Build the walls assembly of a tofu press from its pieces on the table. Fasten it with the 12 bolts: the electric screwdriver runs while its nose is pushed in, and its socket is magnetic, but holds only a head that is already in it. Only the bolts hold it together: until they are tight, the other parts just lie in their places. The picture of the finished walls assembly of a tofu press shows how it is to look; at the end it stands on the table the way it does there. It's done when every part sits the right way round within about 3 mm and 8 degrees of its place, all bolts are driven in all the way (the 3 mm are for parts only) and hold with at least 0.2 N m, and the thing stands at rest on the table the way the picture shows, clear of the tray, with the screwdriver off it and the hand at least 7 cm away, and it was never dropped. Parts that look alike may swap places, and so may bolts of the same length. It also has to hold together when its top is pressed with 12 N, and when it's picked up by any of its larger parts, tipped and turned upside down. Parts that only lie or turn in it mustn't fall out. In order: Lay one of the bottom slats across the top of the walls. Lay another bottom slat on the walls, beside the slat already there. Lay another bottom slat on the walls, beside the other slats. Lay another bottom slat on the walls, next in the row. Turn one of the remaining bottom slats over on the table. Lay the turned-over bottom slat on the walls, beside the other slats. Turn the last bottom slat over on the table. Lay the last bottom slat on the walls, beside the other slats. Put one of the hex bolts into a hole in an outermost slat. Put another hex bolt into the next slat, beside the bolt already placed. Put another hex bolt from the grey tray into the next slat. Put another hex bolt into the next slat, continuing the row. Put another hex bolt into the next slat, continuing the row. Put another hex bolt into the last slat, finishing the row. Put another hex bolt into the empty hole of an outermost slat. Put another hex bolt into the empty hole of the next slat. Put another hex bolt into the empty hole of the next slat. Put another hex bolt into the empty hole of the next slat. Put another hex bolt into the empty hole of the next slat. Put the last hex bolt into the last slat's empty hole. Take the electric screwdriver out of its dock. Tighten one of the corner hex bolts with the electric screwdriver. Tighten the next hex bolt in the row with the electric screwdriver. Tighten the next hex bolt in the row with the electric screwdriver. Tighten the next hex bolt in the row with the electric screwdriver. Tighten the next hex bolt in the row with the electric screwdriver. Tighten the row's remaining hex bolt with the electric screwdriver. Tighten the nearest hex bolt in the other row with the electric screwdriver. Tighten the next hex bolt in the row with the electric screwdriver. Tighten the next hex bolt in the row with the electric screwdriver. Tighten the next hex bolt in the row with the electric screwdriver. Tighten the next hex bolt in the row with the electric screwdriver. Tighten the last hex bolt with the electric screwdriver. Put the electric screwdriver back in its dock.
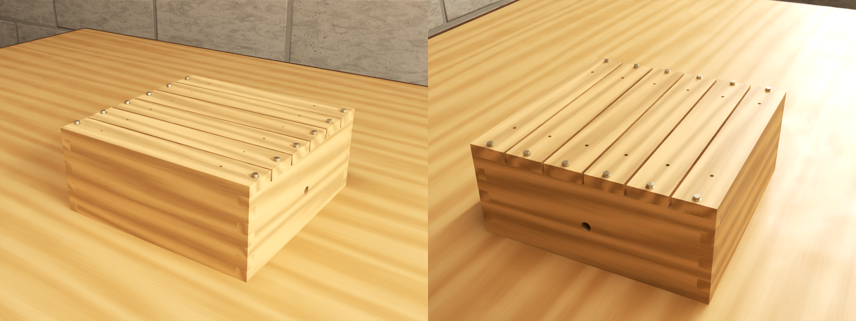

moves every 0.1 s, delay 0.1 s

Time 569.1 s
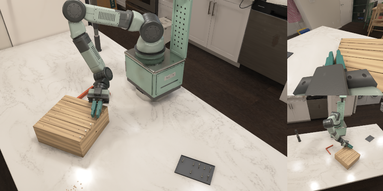C538 R446696460492529405400497507012e424605536

R515490485508491510500
R517496484510490511500
R518500484510489512500
R518502484510489512500
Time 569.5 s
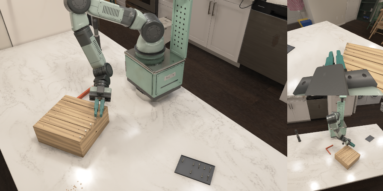C538 R453692454499541409402482492012e434590524

R519502483510488512500
R519500484509488512500
R519500484509487512500
R519501484509487511500
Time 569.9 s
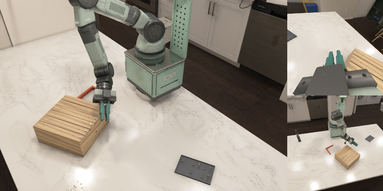C538 R461692446507554416410467472012e444582514

R519502484508487511500
R519502486508487511500
R520501487508486511500
R521500487508486511500
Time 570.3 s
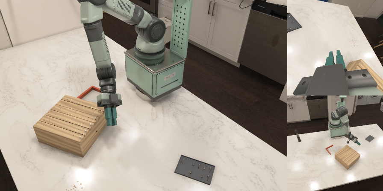C538 R468693441512564424422459453012e452578508

R522500488507486511500
R522500489507486511500
R522501490507486510500
R521501490507485510500
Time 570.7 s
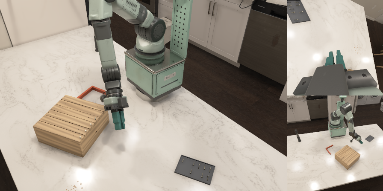C538 R477693435516574435441454434012e463573501

R520501490507485510500
R521500490507485509500
R521500490506484509500
R521501491506484509500
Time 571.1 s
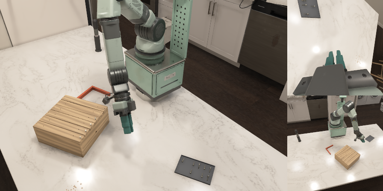C538 R486694431518583447464455418012e470572497

R521502492506485509500
R523502492506485509500
R522502493506484509500
R522502494506484508500
